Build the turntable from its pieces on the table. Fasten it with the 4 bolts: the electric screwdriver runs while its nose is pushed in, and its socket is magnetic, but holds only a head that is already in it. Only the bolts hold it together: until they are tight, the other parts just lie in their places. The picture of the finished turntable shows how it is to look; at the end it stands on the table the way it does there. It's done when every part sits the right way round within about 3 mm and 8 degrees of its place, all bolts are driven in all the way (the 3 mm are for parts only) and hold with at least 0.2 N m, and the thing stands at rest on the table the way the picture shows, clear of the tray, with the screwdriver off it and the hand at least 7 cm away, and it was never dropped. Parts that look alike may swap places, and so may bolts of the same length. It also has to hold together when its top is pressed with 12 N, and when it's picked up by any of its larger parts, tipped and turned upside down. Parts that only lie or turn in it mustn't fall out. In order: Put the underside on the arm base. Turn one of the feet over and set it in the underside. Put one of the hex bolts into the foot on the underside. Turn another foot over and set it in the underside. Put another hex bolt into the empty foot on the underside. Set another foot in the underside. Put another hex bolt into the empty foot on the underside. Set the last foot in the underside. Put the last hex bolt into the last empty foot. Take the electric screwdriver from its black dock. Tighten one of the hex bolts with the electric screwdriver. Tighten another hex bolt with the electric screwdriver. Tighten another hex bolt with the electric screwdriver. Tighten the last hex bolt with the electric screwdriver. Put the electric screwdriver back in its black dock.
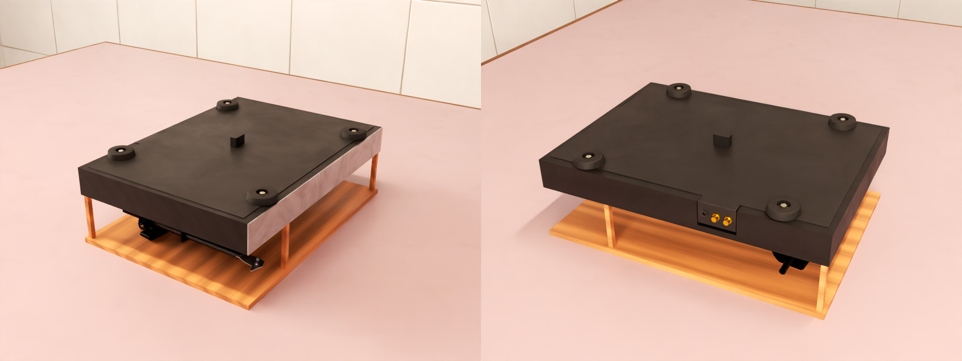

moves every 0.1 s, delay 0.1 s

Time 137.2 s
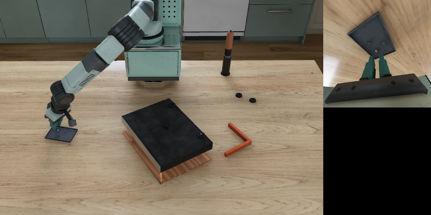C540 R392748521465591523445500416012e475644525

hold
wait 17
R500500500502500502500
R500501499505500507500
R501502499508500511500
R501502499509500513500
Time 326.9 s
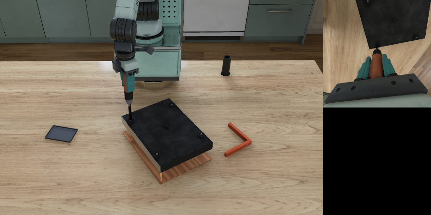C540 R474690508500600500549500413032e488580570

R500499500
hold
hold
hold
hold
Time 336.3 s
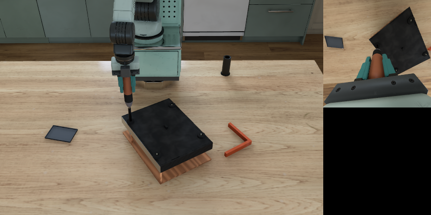C540 R474693508500600500600500507032e481581569

hold
R500500500
R501496500
R501491501
R501486500
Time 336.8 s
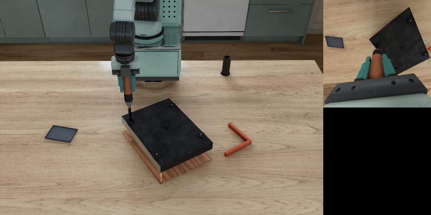C540 R474692508500600500600500507032e481581570

R502486495500498499500
R506491488500495500500
R513495479500491500500
R519497470500487500500
R522499463500484500500
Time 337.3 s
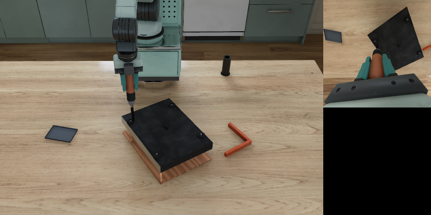C540 R478687501500600500599500516032e482581569

R524499459499482500500
R524500458499481500500
R525500456500480500500
R525501456500481500500
R526501456499481500500
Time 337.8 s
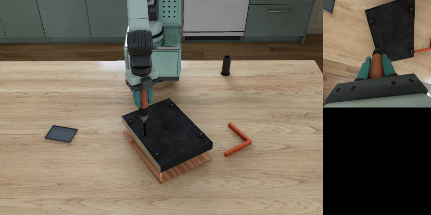C540 R490687479500600501588500548032e484592554

R523500462499483500500
R518499470500487499500
R513498477500490500500
R507499485499494500500
R504499492499497500500
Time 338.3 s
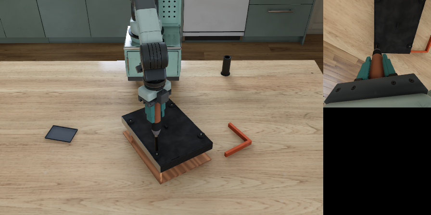C540 R500688463500600500573500569032e488606541

hold
hold
R500499500
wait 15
R499500501
R497503503
R496503503
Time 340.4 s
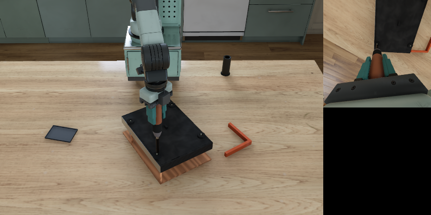C540 R501688462500600500572500570032e488608540

hold
hold
R500499500
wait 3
R500500500
R500501500
R500501500
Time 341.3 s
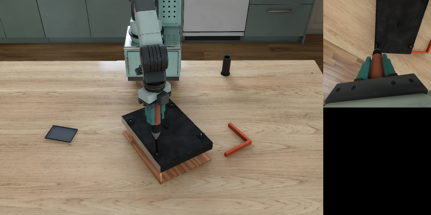C540 R500689463500600500572500570032e488607540

R500501500
R500501500
R500501500
R500501500
hold
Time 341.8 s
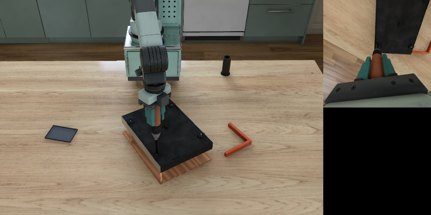C540 R500690463500600500572500570032e488608540

R500501500
hold
R500501500
R500501500
R500501500
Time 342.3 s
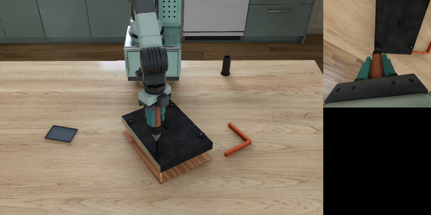C540 R500691463500600500572500570032e488608539

R500499500500500500500
hold
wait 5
R501501500
R502503501
R501505501
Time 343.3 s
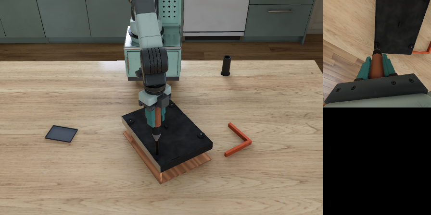C540 R500691463500600500572500570032e488608539

hold
hold
R500503500
R499504500
hold
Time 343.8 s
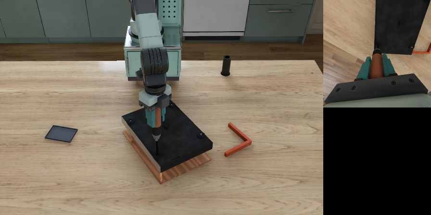C540 R500692463500600500572500570032e488608539

R500504499
hold
R501503499
R501504500
R502504500
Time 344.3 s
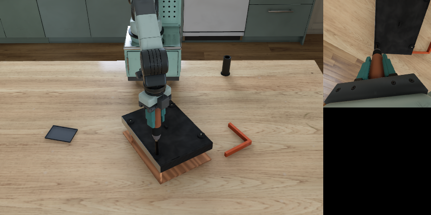C540 R500692462500600501572500570032e488609539

hold
R501503501
hold
R501503502
R500504501
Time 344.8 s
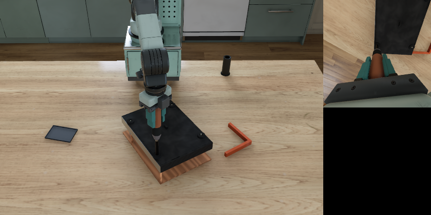C540 R500692463500600500572500570032e488608539

hold
R499504501
R499503500
hold
R500504499
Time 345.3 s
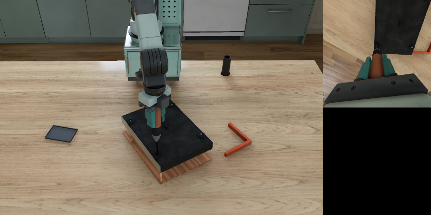C540 R500692463500600500572500570032e488608539

R500505499
R501504499
hold
R502503500
hold
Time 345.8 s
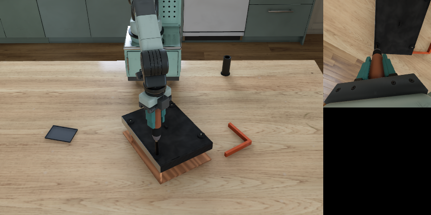C540 R500692462500600501572500570032e488609539

R501504501
hold
R500503501
R500503500
hold
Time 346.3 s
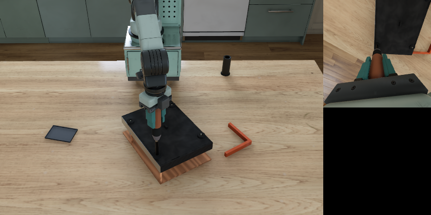C540 R500693463500600500572500570032e488608539

hold
R501504500
hold
hold
hold
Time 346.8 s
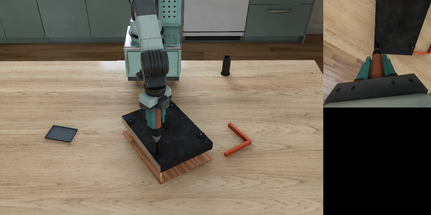C540 R500693463500600500571500570032e488609539

hold
R500504500
hold
hold
hold
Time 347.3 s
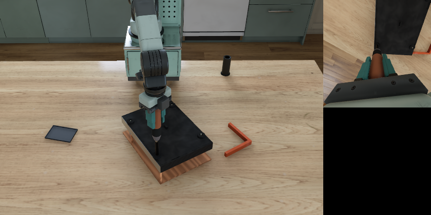C540 R500693463500600500572500570032e488609539

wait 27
R501503500
R500499500
R500494500
R500490501
R502485502
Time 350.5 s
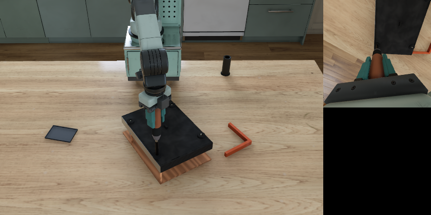C540 R500692463500600500572500570032e488608539

R507488504
R515493508
R526496515
R535498520
R543499524
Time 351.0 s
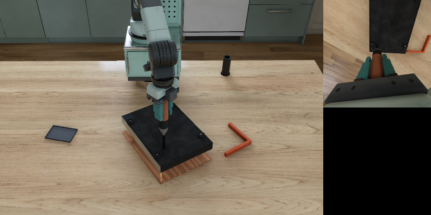C540 R508688468500600500572500570032e490604542

R546500525
R549499525
R548499524
R542499520
R536498517
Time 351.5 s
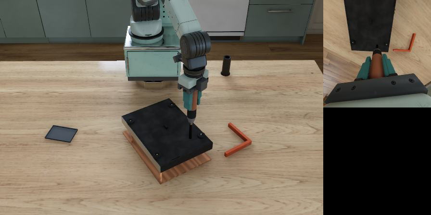C540 R533688480500600500572500570032e501598549

R525498512
R516499508
R507499504
hold
hold
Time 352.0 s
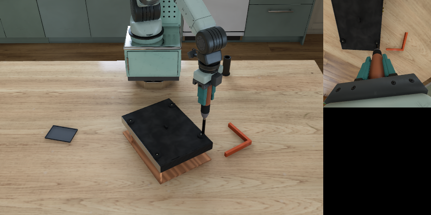C540 R543688485500600500572500570032e507597551

hold
hold
hold
R501499500
hold
R500499500
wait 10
R499499501
R498499503
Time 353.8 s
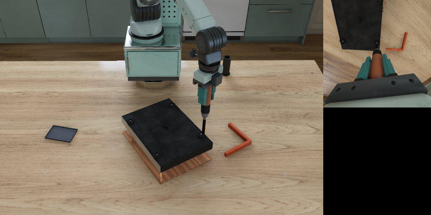C540 R543688485500600500572500570032e507597551

R497500504
R497502503
R498502502
hold
hold
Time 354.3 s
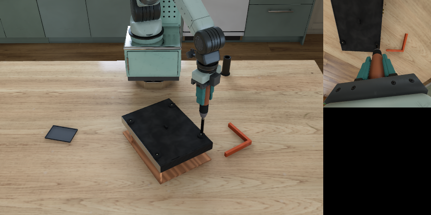C540 R542689487500600500572500570032e506596552

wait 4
R500500501
R500501501500500501500
R500501501
R500501500
R499501500
R500501500
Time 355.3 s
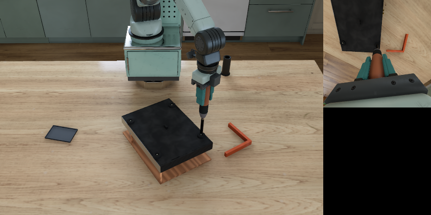C540 R542690487499600500572500570032e507596552

R500501500
hold
R500501500
R500501500
R500501500
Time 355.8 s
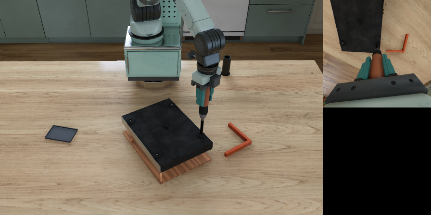C540 R541691487499600500572500570032e507597552

R500501500
R500501500
hold
R500501501
hold
R500499500500500500500
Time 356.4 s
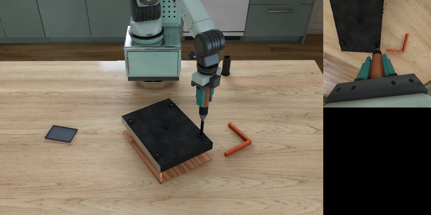C540 R542691487500600500572500570032e507597551

hold
hold
hold
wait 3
R500501499
R500502499500500499500
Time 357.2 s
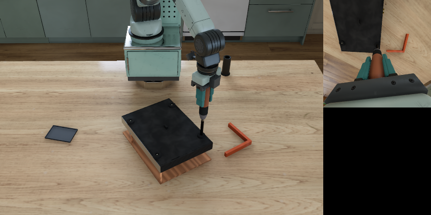C540 R542691487500600500572500570032e507597552

R500504499
hold
R501503500
hold
R501503501
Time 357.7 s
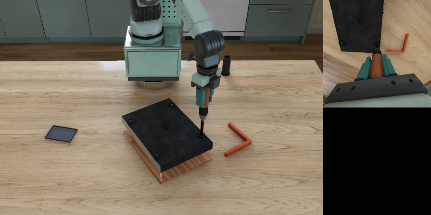C540 R541692487500600500572500570032e507597551

hold
R501503501
R500503501
hold
R499503500
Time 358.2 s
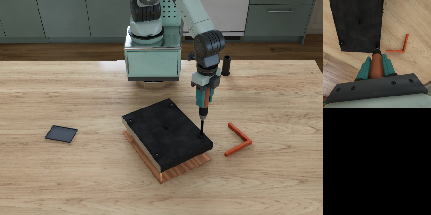C540 R541692487500600500572500570032e507597551

hold
R499504499
R500504499
R500503499
R501503499
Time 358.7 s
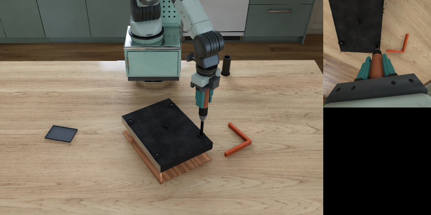C540 R541692487500600500572499570032e506597551

hold
R502503500
R502503501
hold
R501503501
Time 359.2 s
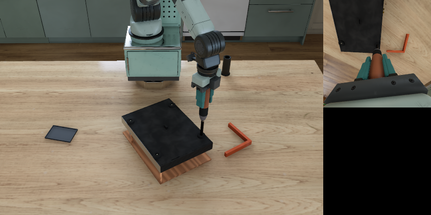C540 R542692487499600500572500570032e507597551

hold
R500503502
R499503501
R499504501
R499503500
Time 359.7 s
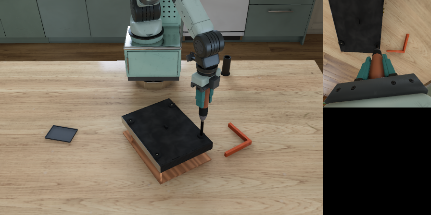C540 R541692487500600499572500570032e507597551

R499503499
R500503499
R501504500
hold
R501503500
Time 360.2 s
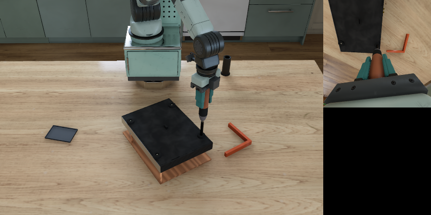C540 R541693487500600500572500570032e507597551

hold
hold
R500504500
hold
hold
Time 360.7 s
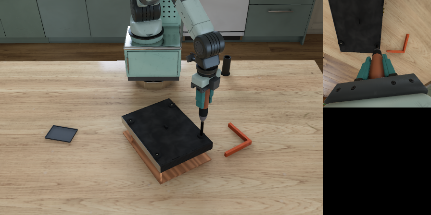C540 R541693487500600500571500570032e507597551

hold
hold
hold
hold
hold
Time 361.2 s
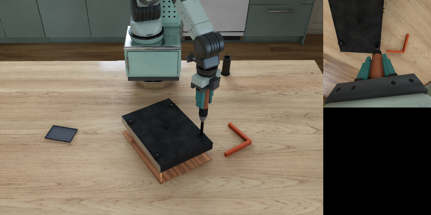C540 R541693487500600500572500570032e507597551

R501504500
hold
R500503500
hold
hold
hold
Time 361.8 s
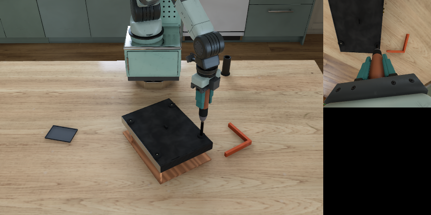C540 R541693487500600500572500570032e507597551

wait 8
R501502500
R501498500
R500493500
R500489500
R502486503
R506489509500498500500
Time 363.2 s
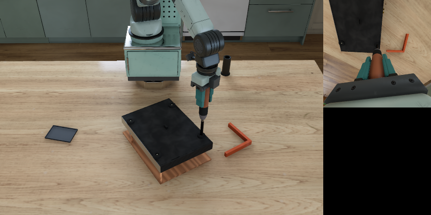C540 R541691487500600500572500570032e506596552

R513494518500496500500
R520498528500494500500
R526500537500493500500
R530499541500492500500
R531497543500491500500
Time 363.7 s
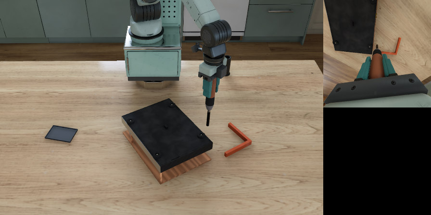C540 R549688498501600500566500575032e509591558

R529495544500491500500
R529495545501491500500
R529497542501491500500
R530499543500491500500
R529500544500491500500
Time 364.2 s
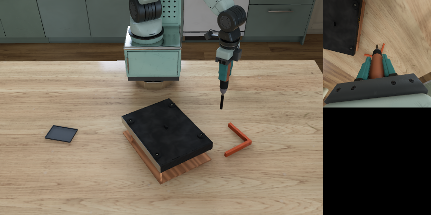C540 R565687522501600500553500585032e514586568

R528500546500490500500
R525499547500490500500
R522499548500491500500
R520499550500490500500
R517499549500490500500
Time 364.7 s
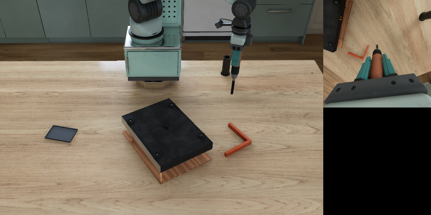C540 R579687547500600499537500593032e519583578

R514499549501490500500
R511499551501490501500
R507500551500490500500
R506500554500489500500
R505498554500489500500
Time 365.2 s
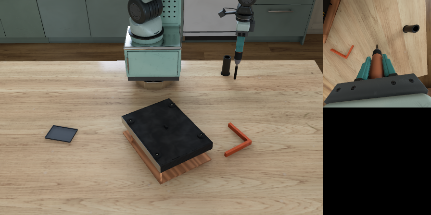C540 R586688574500600500519500598032e522580587

R504497553500490500500
R501499552500490500500
R499501552501489500500
R499501553501489500500
R499500552500491500500
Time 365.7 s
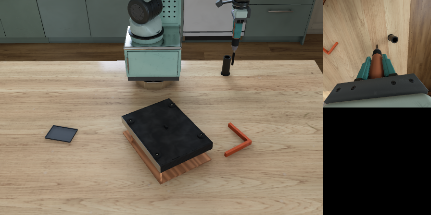C540 R587688602500600500499500600032e524578597

R499499546500492500500
R499498537500493500500e506502505
R499498522500495501500
R499499512
R500499505501499500500
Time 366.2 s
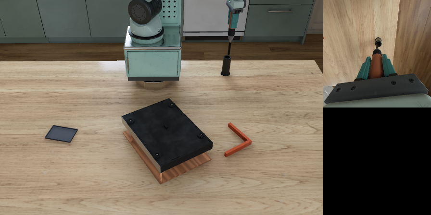C540 R586688623500600499485501599032e527578602

hold
hold
hold
hold
R500502500
R499509500
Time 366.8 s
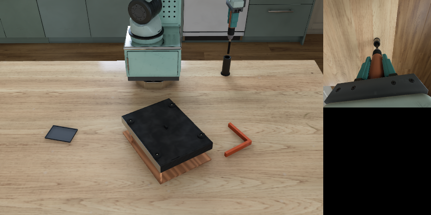C540 R586688625500600500484500599032e527578602

R499519500
R498529500
R498534500
R498534500
R499530500499500500500
